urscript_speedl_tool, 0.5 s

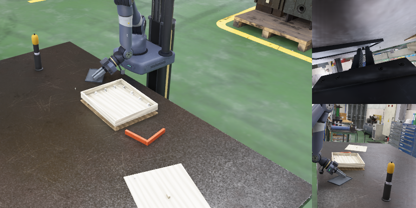R -285 1044 1901, -74 54 -42, 49 0 -87, 10. Base. Camera 1062, 3 54 84, 100 -5 0

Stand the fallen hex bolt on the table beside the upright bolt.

speedl(in_tool([-0.001, 0.000, -0.001, 0.00, 0.00, 0.00]), a=5)
rq_move(238)
set_base([0.000, 0.000, 0.000])
